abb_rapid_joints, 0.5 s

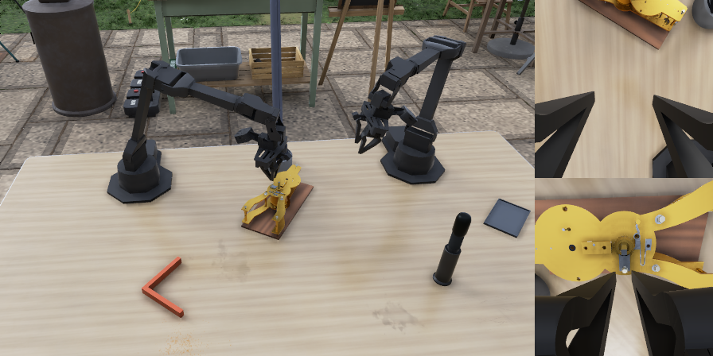R joints 69 20 83 1 77 10, 215 -48 115, -1 0 -100, 86 -51 -1, 14. L joints 49 -14 106 11 78 -48, 244 202 226, -2 -26 -97, -100 9 0, 54. Camera 1282 -183 918, -79 9 -60, 11 99 0
T_ROB_R: MoveAbsJ [69.4,20.1,83.5,0.8,76.8,9.8], vmax, fine, tool0;
T_ROB_R: g_MoveTo 14.4;
T_ROB_L: MoveAbsJ [48.9,-13.8,105.9,10.8,77.6,-47.9], vmax, fine, tool0;
T_ROB_L: g_MoveTo 53.7;

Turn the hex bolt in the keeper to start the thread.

T_ROB_R: MoveAbsJ [69.5,20.8,84.5,0.1,74.7,9.6], vmax, fine, tool0;
